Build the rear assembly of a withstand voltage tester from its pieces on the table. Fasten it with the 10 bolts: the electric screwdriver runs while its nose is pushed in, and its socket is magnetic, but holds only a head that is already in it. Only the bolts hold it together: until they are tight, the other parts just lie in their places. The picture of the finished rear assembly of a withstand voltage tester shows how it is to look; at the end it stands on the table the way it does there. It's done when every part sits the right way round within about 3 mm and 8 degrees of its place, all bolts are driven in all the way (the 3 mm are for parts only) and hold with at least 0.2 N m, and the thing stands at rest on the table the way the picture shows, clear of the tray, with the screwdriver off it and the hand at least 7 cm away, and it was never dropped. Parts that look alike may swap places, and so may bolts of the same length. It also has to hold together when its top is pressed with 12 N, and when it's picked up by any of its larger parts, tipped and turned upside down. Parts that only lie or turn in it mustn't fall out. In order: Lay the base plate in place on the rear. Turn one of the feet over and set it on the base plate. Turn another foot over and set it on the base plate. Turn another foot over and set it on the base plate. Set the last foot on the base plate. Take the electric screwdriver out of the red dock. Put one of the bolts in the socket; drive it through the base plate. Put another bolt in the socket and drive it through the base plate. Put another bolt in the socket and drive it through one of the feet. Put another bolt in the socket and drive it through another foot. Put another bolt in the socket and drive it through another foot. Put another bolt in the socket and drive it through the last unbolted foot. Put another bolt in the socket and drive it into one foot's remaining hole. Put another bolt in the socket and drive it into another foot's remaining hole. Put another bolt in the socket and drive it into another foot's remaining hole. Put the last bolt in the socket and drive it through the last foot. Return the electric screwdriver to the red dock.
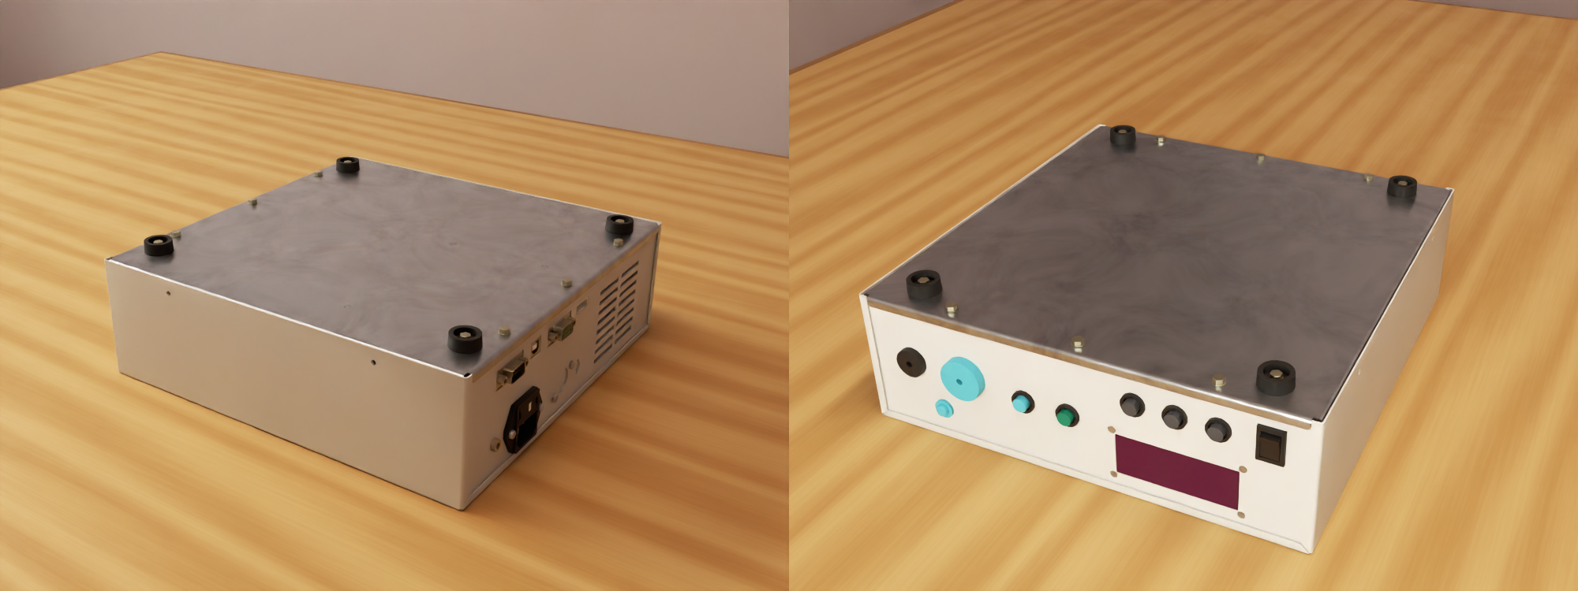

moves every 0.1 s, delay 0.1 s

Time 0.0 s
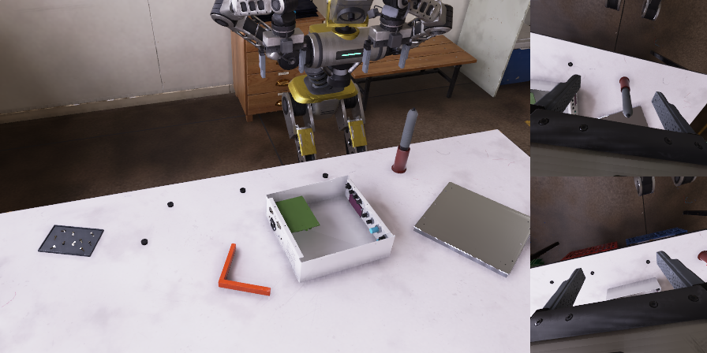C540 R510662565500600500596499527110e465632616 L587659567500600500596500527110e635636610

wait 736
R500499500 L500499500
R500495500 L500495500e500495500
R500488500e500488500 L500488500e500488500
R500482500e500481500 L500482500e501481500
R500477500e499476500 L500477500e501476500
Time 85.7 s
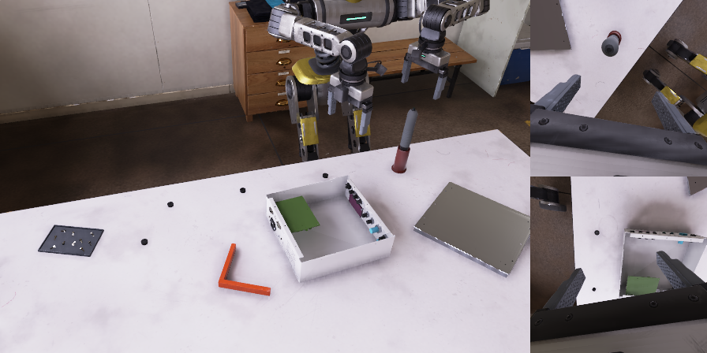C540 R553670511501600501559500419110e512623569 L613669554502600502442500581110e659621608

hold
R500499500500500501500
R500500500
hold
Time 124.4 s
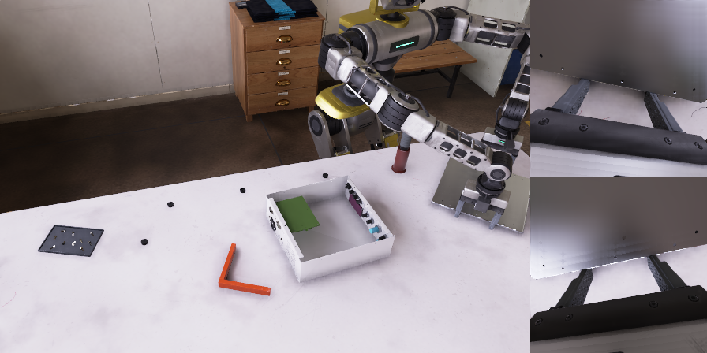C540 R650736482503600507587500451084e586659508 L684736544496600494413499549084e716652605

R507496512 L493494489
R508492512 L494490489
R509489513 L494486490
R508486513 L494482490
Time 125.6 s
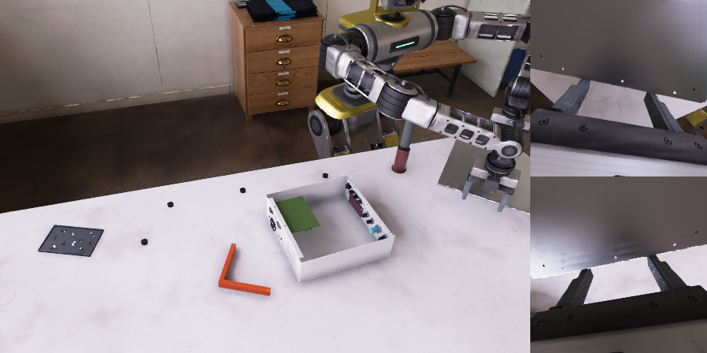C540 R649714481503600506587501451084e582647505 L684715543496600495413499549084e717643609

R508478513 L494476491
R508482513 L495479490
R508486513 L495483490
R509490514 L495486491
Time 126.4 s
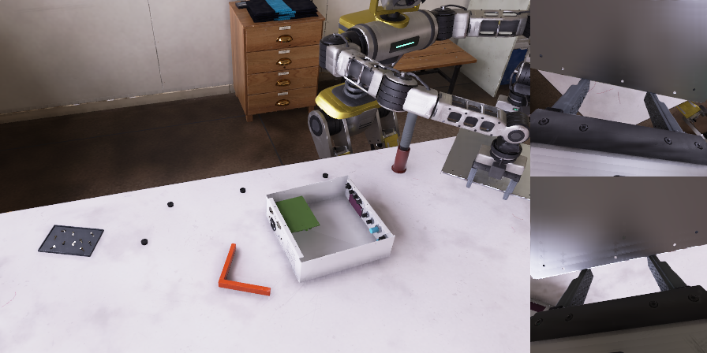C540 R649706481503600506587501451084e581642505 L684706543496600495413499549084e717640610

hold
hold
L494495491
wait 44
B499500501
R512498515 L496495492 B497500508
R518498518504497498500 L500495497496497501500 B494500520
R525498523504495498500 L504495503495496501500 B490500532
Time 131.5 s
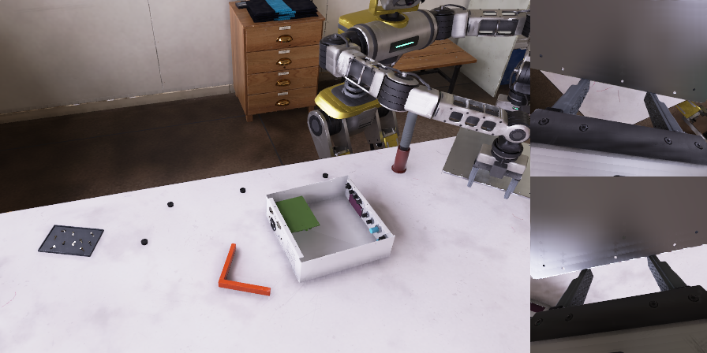C540 R656706486502600507590501456084e585643506 L687706550497600495410499544084e717640616

R529498526504494498500 L507495507495495502500 B486499543
R529497528504494498500 L506494509495495501500 B482499553
R526498529504494498500 L505495508495495501500 B480499562
R523498529504495498500 L505495507495495501500e500497517 B478499568
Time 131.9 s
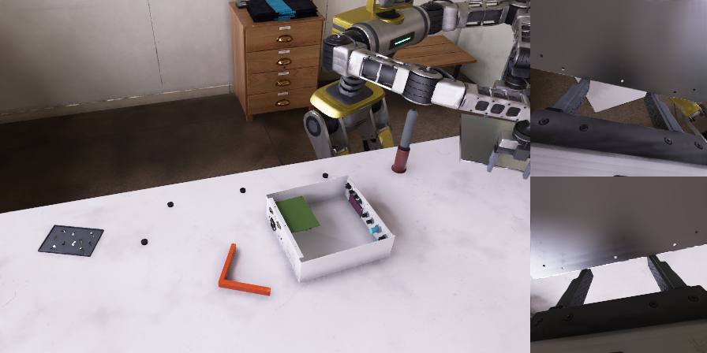C540 R676706509501600507597501476084e606644520 L694706577498600494403499524084e710641651

R519499528504495498500 L504495504496496500500 B477498572
R513499526 L501495500496497500500 B476498575
R508500523504497499500 L500496497 B476498576
R506499520 L500495494495498500500 B476499574
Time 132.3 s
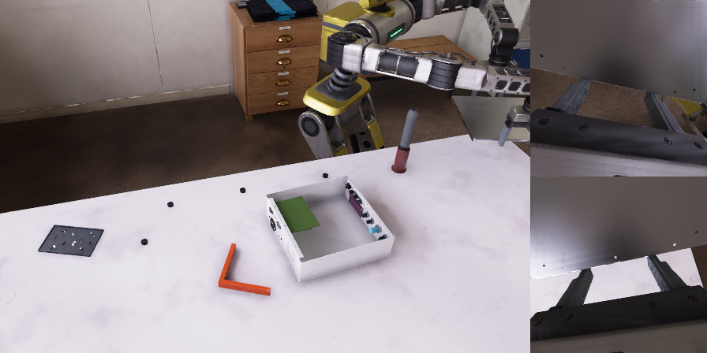C540 R696706549499600507600501505084e623644541 L692706619500600494400500494084e690640690

R501499517 L500495490 B478499569
R497499512505500500500 L501495485495501499500 B480499563
R495499506505501500500 L502495480 B482499556
R493499503505502500500 L502495477496502499500 B485499547
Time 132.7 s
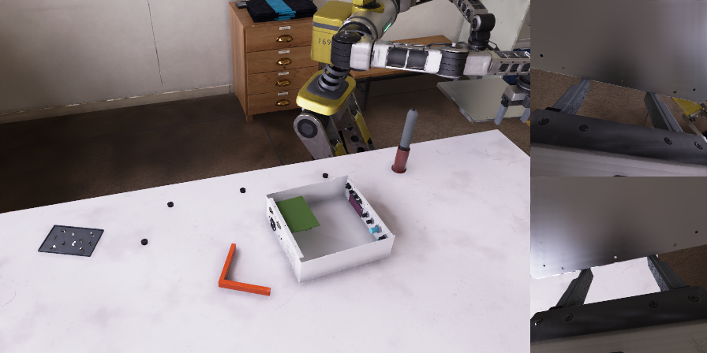C540 R700706574498600507597501522084e631644554 L684706643501600493403500478084e668640714

R490498500504503500500 L503495474496503499500 B488499536
R489499496504503500500 L504495471496504499500 B492500525
R489499493505504501500 L504495469496504499500 B496500513
R488498493505504501500 L504495469495504499500
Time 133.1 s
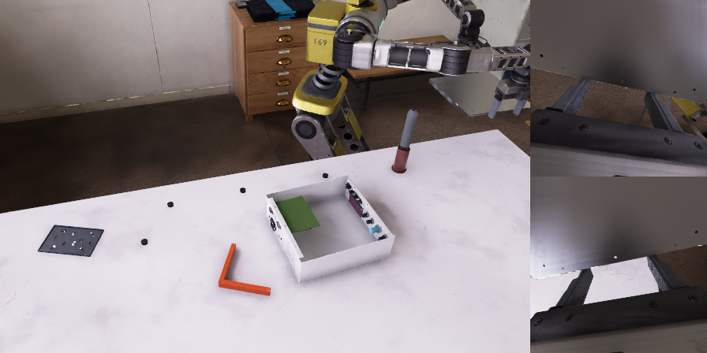C540 R697706576497600506597501523084e630643550 L681706645501600494403499477084e661640716

R489498495505503500500 L504495470495504498500
R491498501504502500500 L503495476
R494498508 L502495482496501499500
L502495487
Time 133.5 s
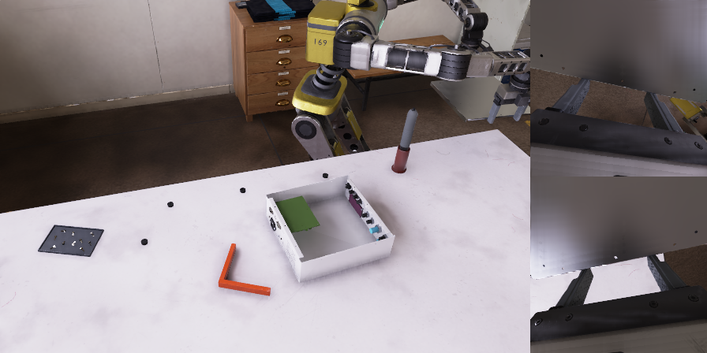C540 R694706569498600506598501518084e627642543 L682706638500600494402499482084e664640711

R498498516505499501500
L502495490
hold
hold
L502495489495500498500
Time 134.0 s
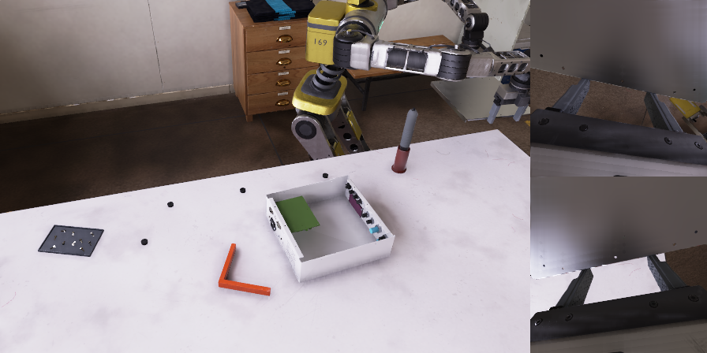C540 R694706569498600507598501518084e627642543 L682706638500600494402499482084e664640711

hold
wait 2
R498498517 L502495490 B499500503
R500498520504498500500 L502495493495499498500 B496500511
R503498527504497500500 L501495500495497498500 B492500523
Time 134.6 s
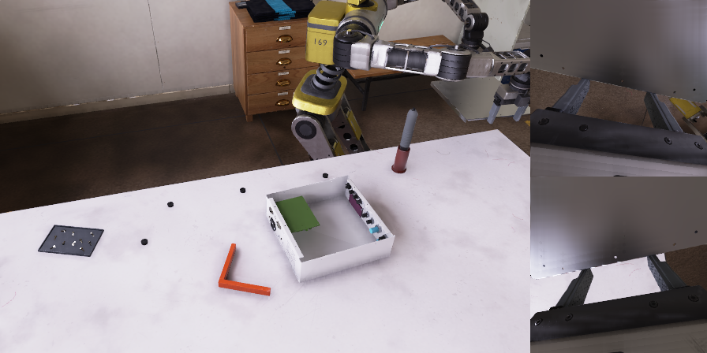C540 R695706570498600507598501519084e628642545 L681706639500600494402499481084e662640713

R505497535504495501500 L500495507496495498500 B488500536
R506497540504494501500 L500495511496495499500 B484499547
R504498541504494501500 L500495511496495498500 B481499556
R501498538504494501500 L499494509496495498500 B479499564
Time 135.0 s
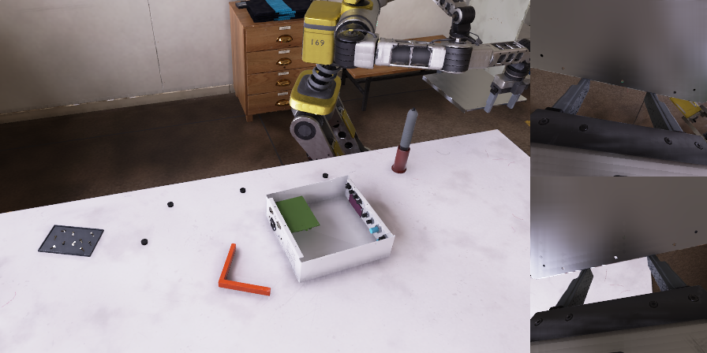C540 R698706601496600506592501539084e635643566 L670706666502600494408499461084e639640734

R498499535504495501500 L499494506495495497500 B477499570
R495499532504496501500 L500495504496496497500 B476498573
R493498527504497502500 L501495500 B475498575
R492499521504497502500 L504495496496498497500 B475498574
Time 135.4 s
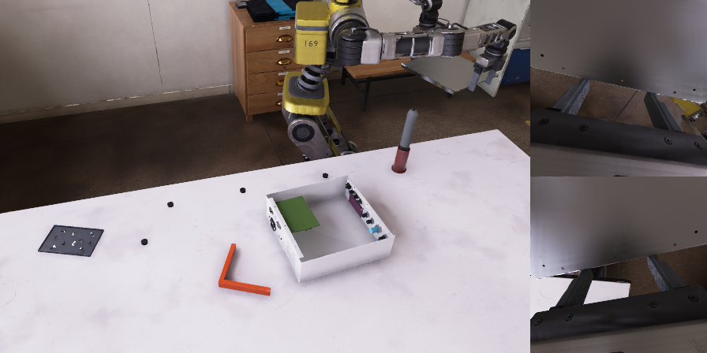C540 R692705636495600505580501560084e636645594 L650706692504600495420500440084e599641753

B476498572
R490499511504499502500 L508495491497500497500 B478498567
R491499506504500503500 L511495488 B480499560
R492499501504501503500 L515495485497501496500 B483499552
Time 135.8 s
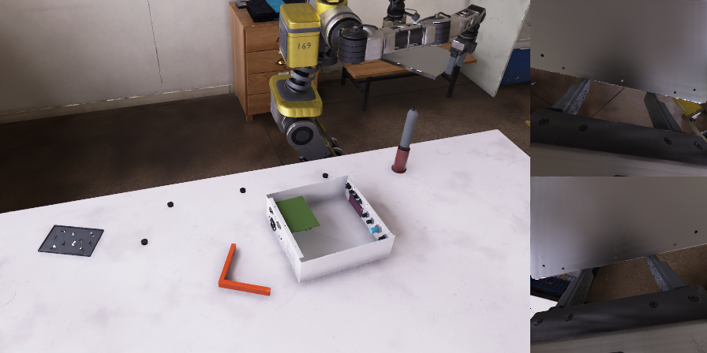C540 R678705665494600503565501576084e633645611 L624706711505600496435500424084e563641759

R493499496504502503500 L517495483497503496500 B486500542
R494499492504503503500 L520495481497503496500 B490500531
R495499488503503503500 L522495479498504497500 B494500519
R496499486503504503500 L524495478498505497500
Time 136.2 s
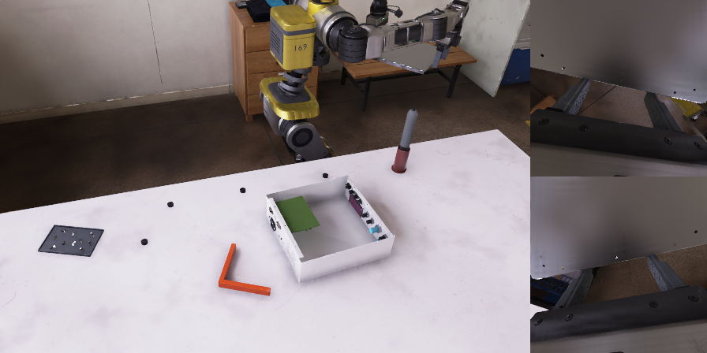C540 R670706672494600503560501580084e634643610 L614706715505600496440500420084e553641758

R496499485503504503500 L524495477497505496500 B496500498
R494498489503503503500 L521495479497504496500 B490500493
R491496494504502503500 L516495482497503496500 B483500489
R490496498504501503500 L514494484497502495500e510496494 B476500485
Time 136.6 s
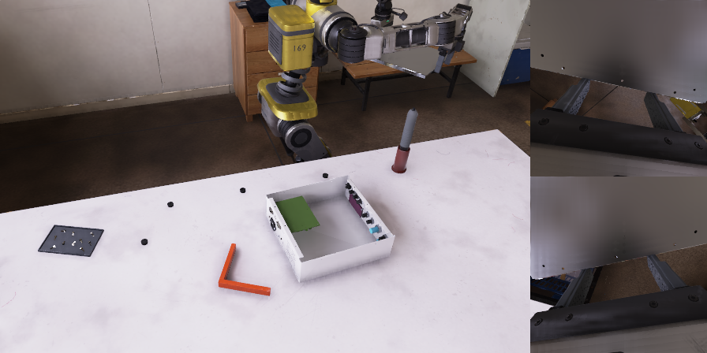C540 R670706661494600504566501575084e633642597 L617706707504600496434499425084e559641753

R491498501503501503500 L514495485497501496500 B469501481
R490498502503501503500 L512494486497501496500 B463501478
R490496503 L511494486497501496500 B457501474
R490497503504501503500 L511495486497501496500 B452501471
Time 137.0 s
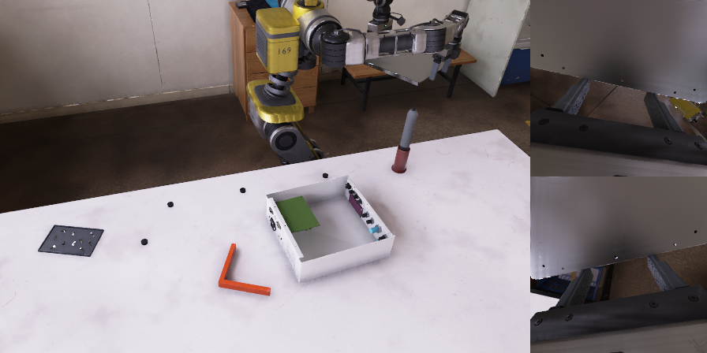C540 R659706644495600504573501569084e616642581 L610706695504600495427499431084e555640744

R491497504 L511495485497501496500 B447501468
R491497505 L510494486497501496500 B443502465
R490497506503500502500e500496497 L509494486 B439502462
R491497507503500502500 L509494487496501497500 B436502461
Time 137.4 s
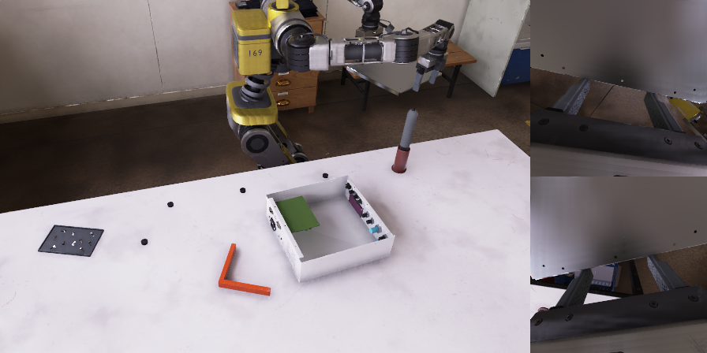C540 R637706620495600506581501559084e586641562 L595706677503600495419500441084e545639732

R491497508504500503500 L508495487 B434503459
R491498509504500502500 L507495487496500497500 B432503458
R492498510 L506495487 B430503457
R492497511 L506494487496500497500 B429503456
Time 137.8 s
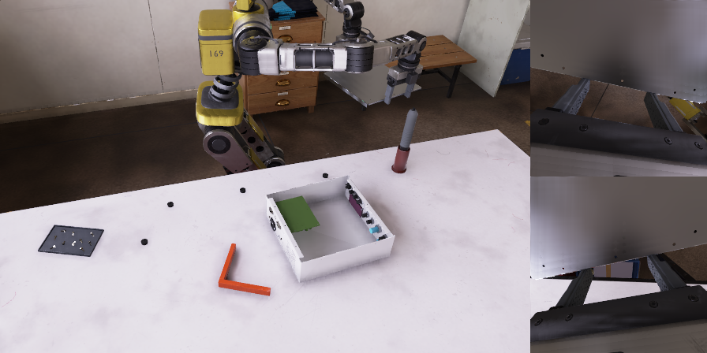C540 R605706597496600506588501547084e547641546 L572706659502600494412499453084e530640721

R493498512 B428503456
R494498514504499502500 L505495489 B429503456
B431503457
R495498516 L504495490 B433502458
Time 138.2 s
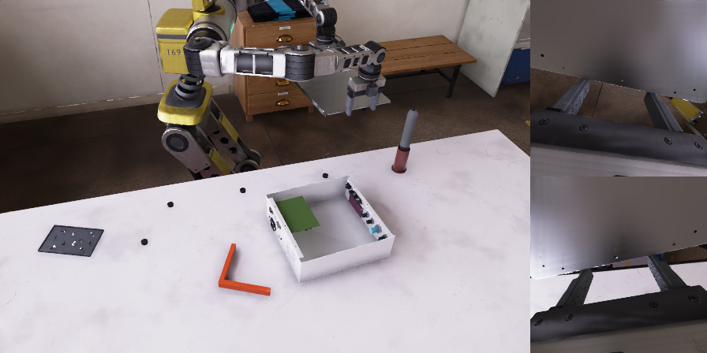C540 R569706578497600506594501534084e505641536 L545706644501600494406499466084e512640711

R496498518 L504495491 B435502460
R497498519 L503495492 B438502462
R498498520504498501500 L502495494495499498500 B442502464
R499498521 L502495494495498498500 B446502467
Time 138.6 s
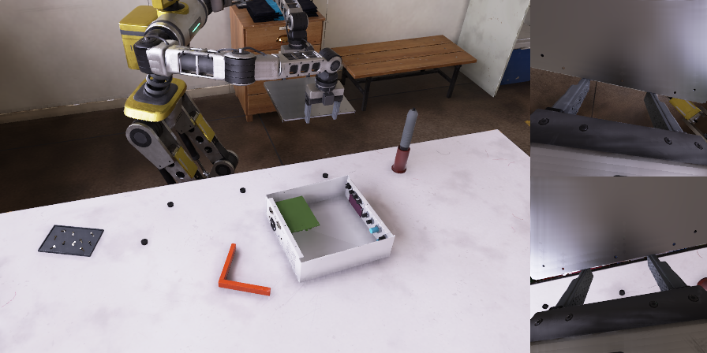C540 R536706567498600507597501523084e468641534 L519706636500600494403499477084e494640707

R500498521505498501500 L503495494 B451502470
R501498522505498501500 L503495495 B456501473
R501499522504497501500 L502496495496498498500 B461500476
R502498522 L501496495 B467500480
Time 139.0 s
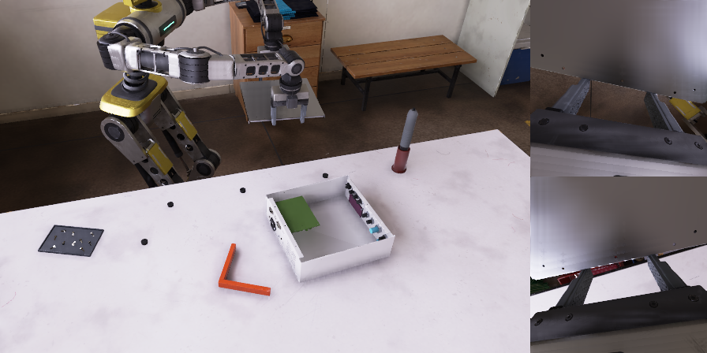C540 R511706564498600507599501516084e442641536 L500706634500600494401499484084e481640706

R502498523504497501500 L502495496495498498500 B474501484
R503498525 L503495497495498499500 B481501488
R503499524504497501500 L503495497495498499500 B487500492
R503499524 L502495496
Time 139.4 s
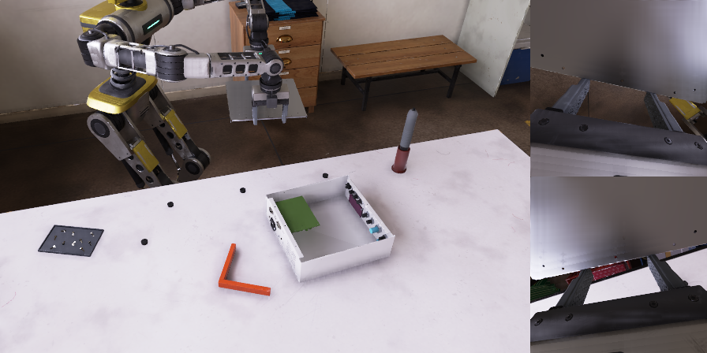C540 R499706565498600506599501514084e432642540 L489706635500600493401499486084e474640708

R503498524505497500500 L502495496496498498500
R503498523 L503496495496498498500
R501498521 L502495493
L501494491
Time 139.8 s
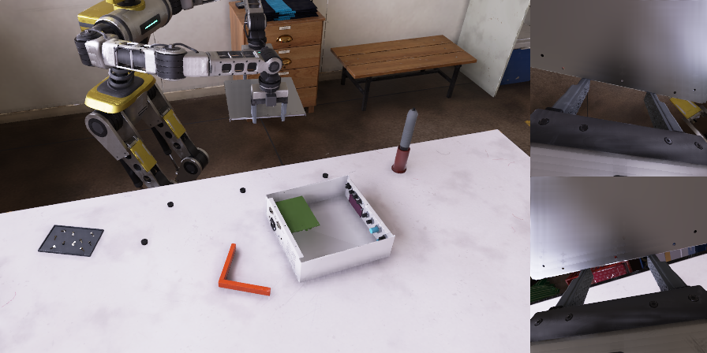C540 R500706568499600507599500516084e433642543 L489706638500600494401499484084e473640710

R499498517
hold
hold
R499498516504499501500
hold
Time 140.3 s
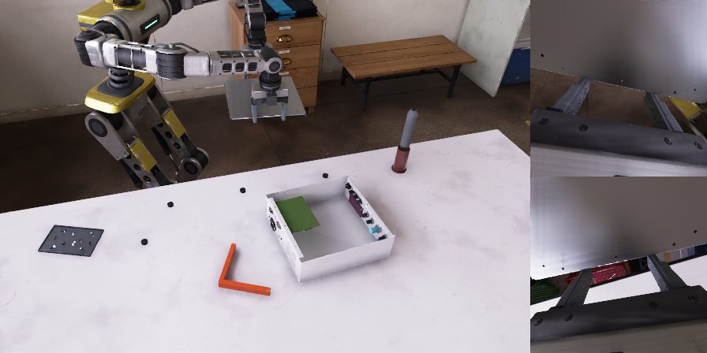C540 R500706568498600507599500516084e433642543 L489706638500600494401499484084e473640711

L502495490
hold
R498498516
R498498516
R497498514 L502495488 B506500494
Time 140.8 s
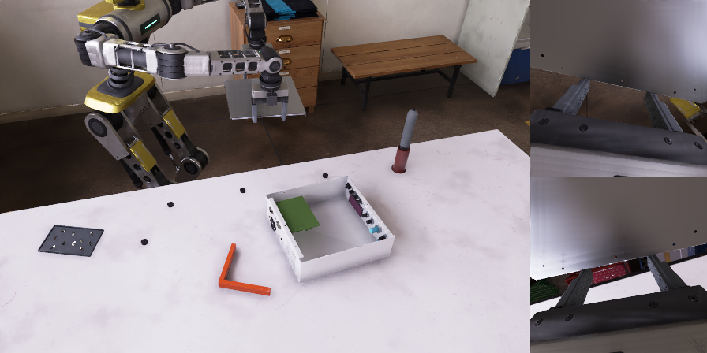C540 R500706568498600507599501516084e433642543 L489706638500600494401499484084e473640711

R494498508505501501500 L502495482495501498500 B520500480
R491499498505503501500 L503495472495504499500 B535499464
R488500491505504501500 L503496466496505499500 B545498454
R488499495505504500500 L499496468496504499500 B547498452
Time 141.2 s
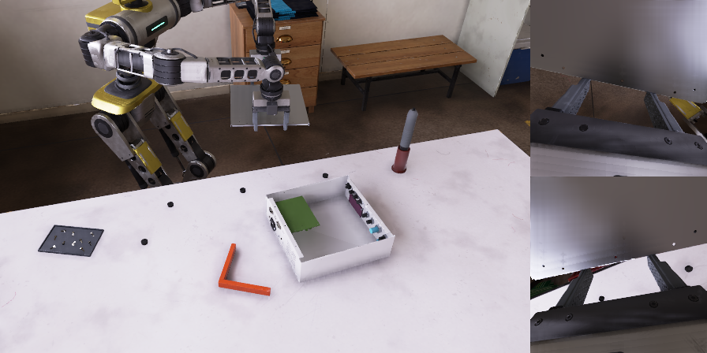C540 R502706545499600507600501501084e432642527 L501706616499600494400499498084e494640690

R492497506 L498495479 B540498458
R501496518504499500500 L499494491 B527499472
R511496529504496500500 L500494503495496499500
R517496537504493500500 L502494511495494499500 B500500499
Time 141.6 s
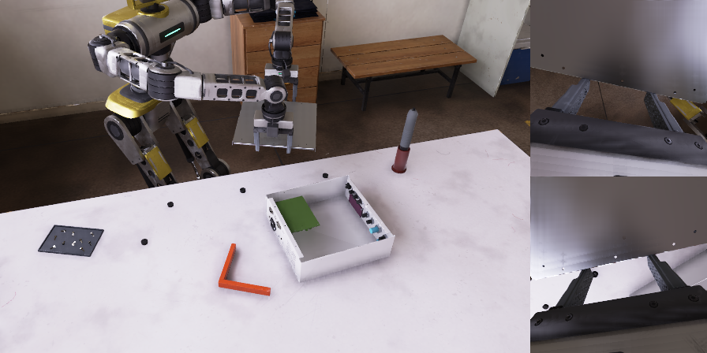C540 R505706528500600508600501492084e434642517 L511706599499600494400499507084e510640674

R516496537504494499500 L502495511495495499500
R510498527504496499500 L502495500495497499500 B501500499
R505499519 L500496492 B503500497
R502498516 L500495489 B504500496
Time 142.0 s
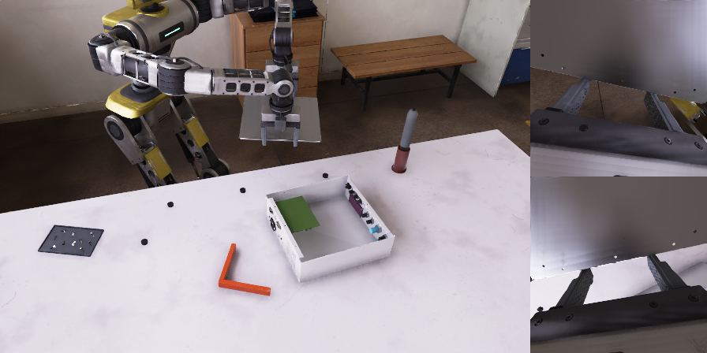C540 R509706534500600507600501497084e438642522 L511706604499600494400499503084e509640679

B504500496
R501498515 B504500496
L500495488 B505500496
R501498515 L499495488 B505500495
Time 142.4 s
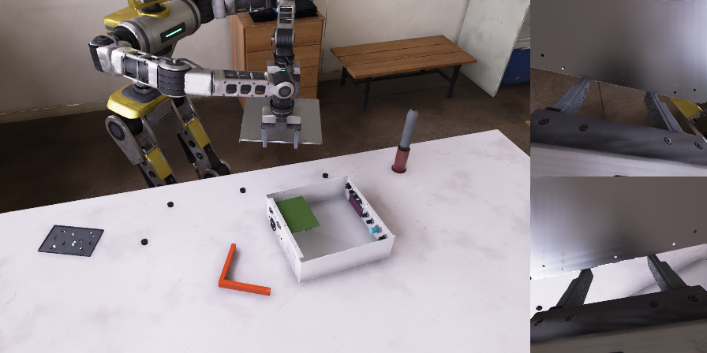C540 R509706531500600507600500495084e438642520 L513706602499600494400500504084e512640676

R501498515 L499495488495500500500 B506500494
R500498515 L499495487 B506500493
R501498514 B507500493
R501498515505499500500 B507500493
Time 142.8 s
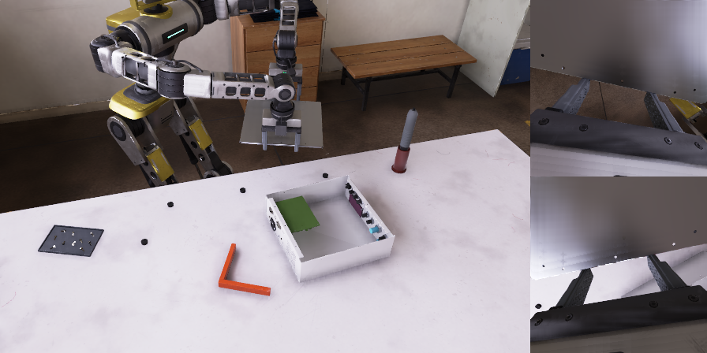C540 R509706527500600507600501493084e438642518 L514706597499600494400499507084e515640672

B508500492
R501498515 L499495488 B508500491
R501498515504499499500 B508500491
R501498515 B509500491
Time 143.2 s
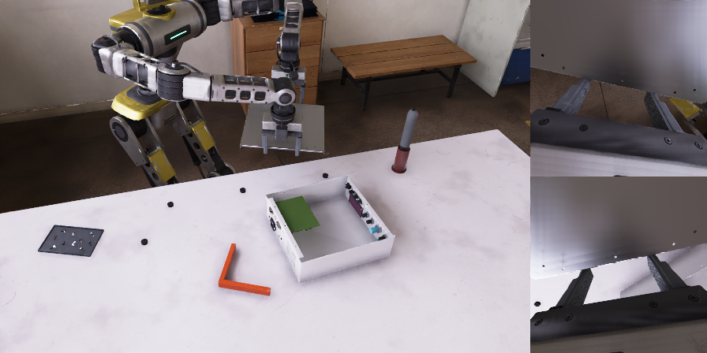C540 R510706521500600507599501490084e438642514 L517706591499600494401499510084e520640667

L499495489495500500500 B509500491
L499496488 B510500490
R502498515 B510500490
R502498515505499499500 L498495488 B510500490
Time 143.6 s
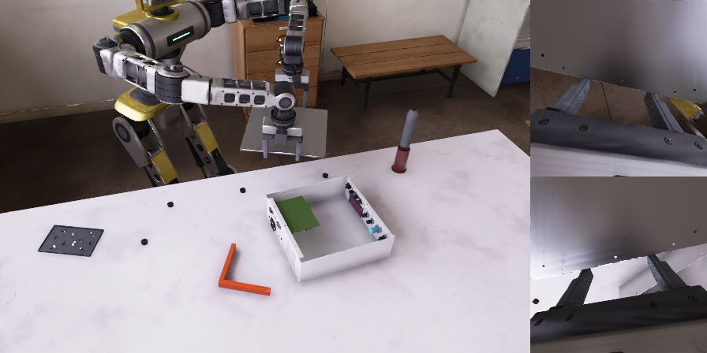C540 R510706516500600507599501487084e438642511 L519706586498600494401499513084e525640661

B510500489
R502498515 B510500489
R503498515504499499500 L498495488 B511500489
B511499489
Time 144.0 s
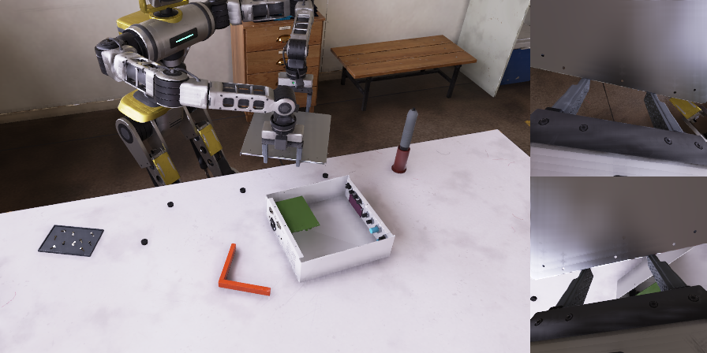C540 R510706509500600507599501483084e438642507 L522706578498600494401499517084e530640654

B511499489
B511500489
B511500489
L498496490 B510500489
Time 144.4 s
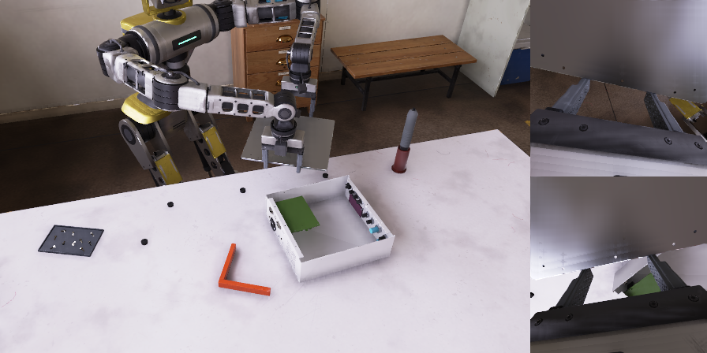C540 R510706503500600507598501480084e438642503 L524706572498600494402499520084e535640646

B510500489
B511500489
B511500489
B510500489
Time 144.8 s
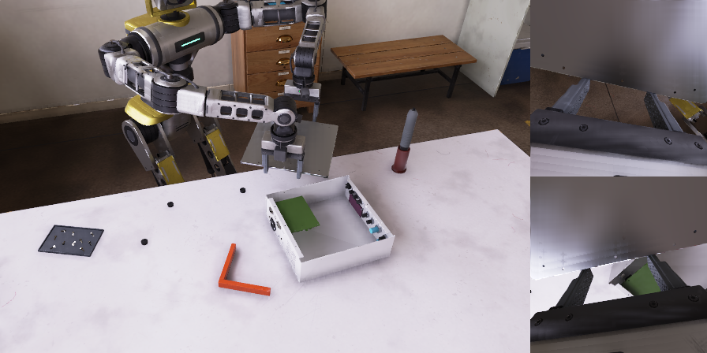C540 R510706497501600507597501477084e438642499 L527706566498600494403499523084e540640639

B510500489
B510500490
R506498516 L498495490 B509500491
B509500491
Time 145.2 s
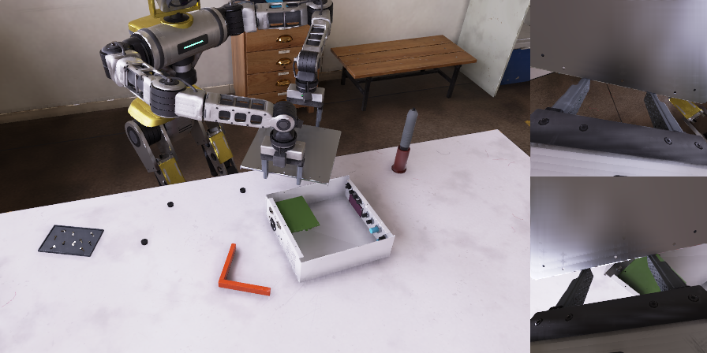C540 R510706491501600507596501473084e438642495 L529706559498600494404499526084e544641633

B509500491
B509500491
B508500491
R506498516 L497495490 B507500492
